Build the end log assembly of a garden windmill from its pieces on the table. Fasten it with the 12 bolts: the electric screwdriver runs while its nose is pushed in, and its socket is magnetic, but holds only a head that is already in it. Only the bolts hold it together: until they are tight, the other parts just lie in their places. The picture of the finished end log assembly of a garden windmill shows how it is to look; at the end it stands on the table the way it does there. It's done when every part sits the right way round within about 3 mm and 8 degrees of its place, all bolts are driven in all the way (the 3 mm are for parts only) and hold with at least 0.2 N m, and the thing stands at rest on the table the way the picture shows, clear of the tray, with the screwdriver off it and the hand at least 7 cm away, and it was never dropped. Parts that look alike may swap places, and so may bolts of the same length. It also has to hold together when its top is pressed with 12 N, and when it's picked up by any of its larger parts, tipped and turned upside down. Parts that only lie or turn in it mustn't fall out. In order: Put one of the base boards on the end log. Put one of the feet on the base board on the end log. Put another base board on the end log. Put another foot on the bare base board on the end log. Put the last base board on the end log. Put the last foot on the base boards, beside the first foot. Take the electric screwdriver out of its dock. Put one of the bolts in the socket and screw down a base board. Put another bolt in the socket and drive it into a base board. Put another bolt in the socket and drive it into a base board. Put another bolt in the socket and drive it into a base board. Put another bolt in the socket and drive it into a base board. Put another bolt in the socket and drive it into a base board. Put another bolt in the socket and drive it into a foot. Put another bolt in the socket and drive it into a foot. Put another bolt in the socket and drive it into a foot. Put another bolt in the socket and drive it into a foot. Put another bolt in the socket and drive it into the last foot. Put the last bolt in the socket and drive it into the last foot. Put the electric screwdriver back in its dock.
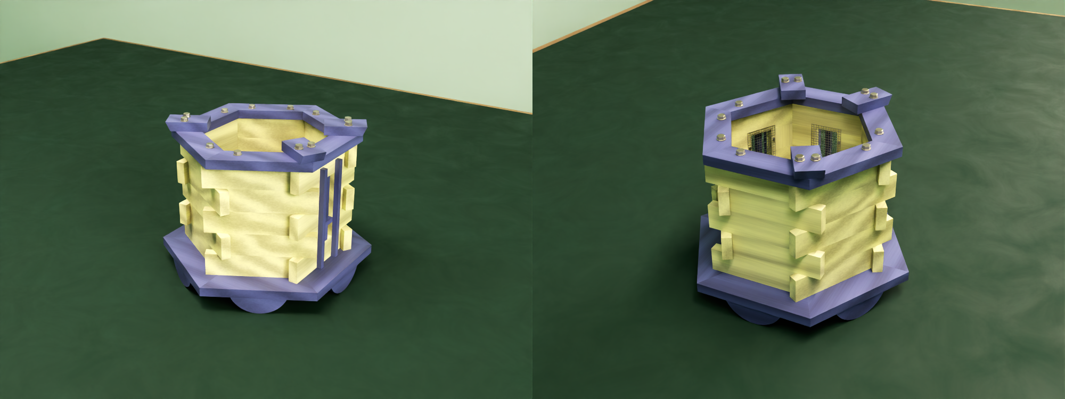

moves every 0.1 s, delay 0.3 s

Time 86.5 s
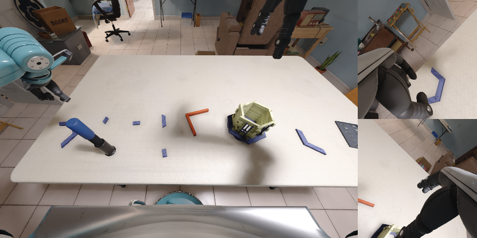C556 R547533324500600500500500600096t515488623i521606624m504606625e604527287 L382591325500600500600500498018t517476606i517430608m506457574e371545262 E500555

L481548503500476500500
L482547503500478500500
L485543502500481501500e513515514
L489536501500485501500
L493528501501491500500
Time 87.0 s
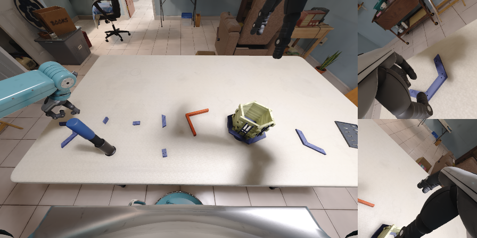C556 R547533324500600500499500600096t515488623i521606624m504606625e604528287 L372617326501600500591499541018t517476606i517430608m506457574e376555268 E500555

L496521500501495500500
L498514500
L500508500
hold
hold
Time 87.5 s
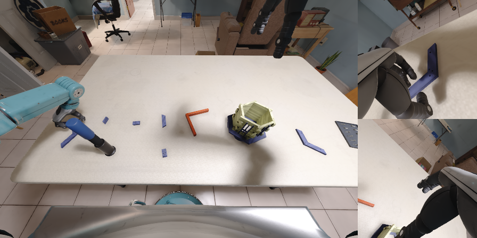C555 R550530323500600500500500600096t515488623i521606624m504606625e608525286 L372628327500600500584500555018t517476606i517430608m506457574e384558273 E500555

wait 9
L499500499
L498500498
L498501496
L498501495
L497501495
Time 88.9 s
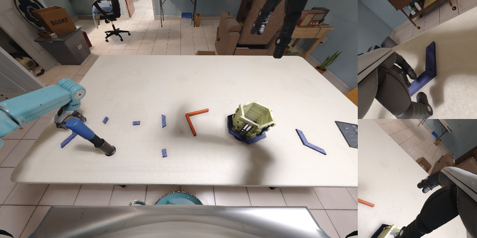C555 R550530323500600500500500600096t515488623i521606624m504606625e607525286 L372630327500600500584500554018t517476606i517430608m506457574e384559272 E500555

L497501495
L497501495
L498501496
L498501497
L499502498
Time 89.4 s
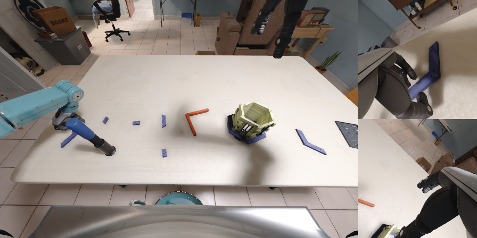C555 R550530323500600500500500600096t515488623i521606624m504606625e607525286 L370630325500600500584500554018t517476606i517430608m506457574e382559271 E500555

L500503499
L500505500
L500506500
L500506500
L500504500
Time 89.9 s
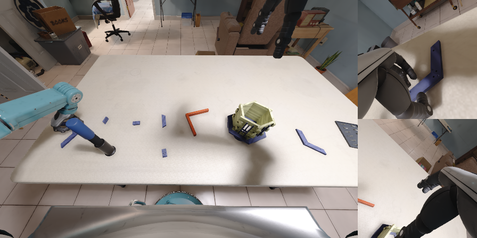C555 R550530323500600500500500600096t515488623i521606624m504606625e607525286 L370631323500600501584500554018t517476606i517430608m506457574e382559270 E500555

L500502500
hold
hold
hold
hold
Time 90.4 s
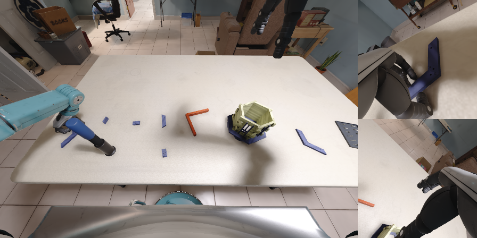C555 R550530323500600500500500600096t515488623i521606624m504606625e607525286 L370633323500600500584500554017t517476606i517430608m506457574e382560270 E500555

hold
L500501500
hold
Lt500499500i500501500
Lt500498500
Li500503499m500500499
Lt500496499i501504499m500500497
hold
Lt500497499i500503499m500500497
Lt500497500i500502500m500500497
Li500502500m500500497
Lt500498500i500502500m500500497
L500501500t500498500i500503500m500500497
Lt501501501i500500501m500500506
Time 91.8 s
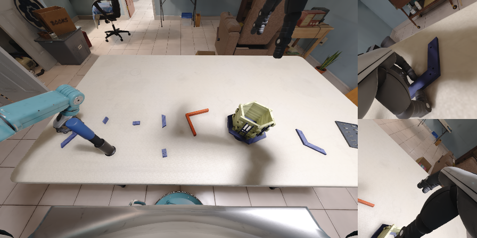C555 R550530323500600500500500600096t515488623i521606624m504606625e607525286 L370634323500600500584500554010t517471605i518435606m506457570e382560270 E500555

L500502500i500501501
Lt501500500m500500506
Lt500497499i500502499m500499499
Li500502499m500500497
L500501500t500496499i500503499m500500497
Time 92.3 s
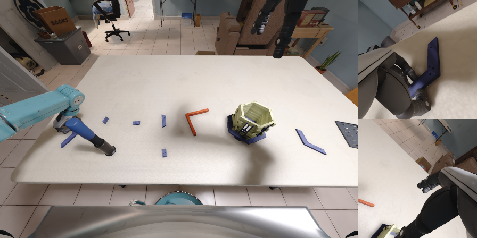C556 R547533323500600500499500600096t515488623i521606624m504606625e604527287 L366636323500600500583500555007t518469606i518437607m506456572e379562269 E500555

Lm500500497
Lm500500497
Lm500500497
L500502500i500504499m500500497
Lt500497499m500500497
Lm500500497
Lm500500497
Lm500499498
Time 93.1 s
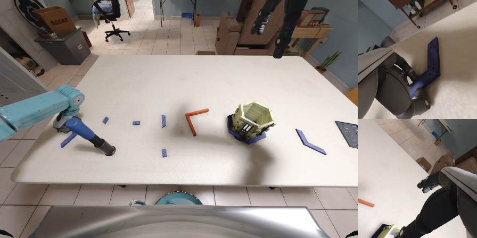C555 R550530323500600500500500600096t515488623i521606624m504606625e607525286 L370634323500600501584500554007t518469606i518437607m507457567e382560270 E500555

Lm500499498
Lm500499499
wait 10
L500501500
L500499500
L500495500
L500488500t501496499i501504499
L500481500
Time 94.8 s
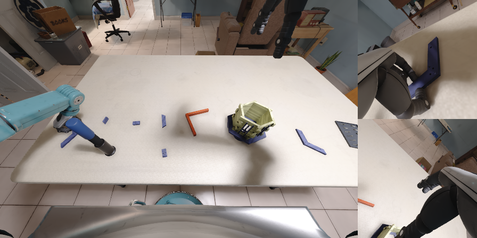C555 R550530323500600500500500600096t515488623i521606624m504606625e607525286 L370634323500600500584500554007t518469606i518437607m507455563e382560270 E500555

L501473500
L504467501500502500500t500495498
L511464501500507500500
L519464501499513500500i500504498
L529467504499519500500
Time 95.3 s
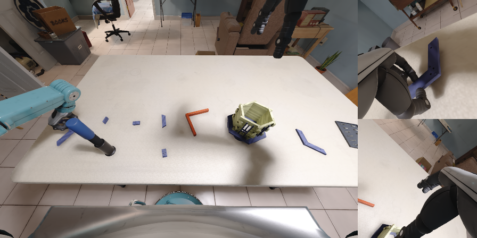C555 R550530323500600500500500600096t515488623i521606624m504606625e607525286 L370624323500600501584500554007t518469607i518438608m507455563e379556268 E500555

L538471506500524500500
L543474506500528500500e499489503
L546475506500530499500
L546476505499530499500
L545476504499530500500
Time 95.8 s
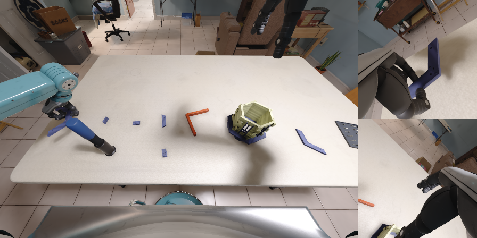C555 R550530323500600500500500600096t515488623i521606624m504606625e608525286 L382608325500600501596500530007t518468607i518438608m507455563e377551267 E500555

L545475505500531500500
L547475506500531499500
L547476506500530499500e508490512
L547476506500530499500
L547478505499530500500
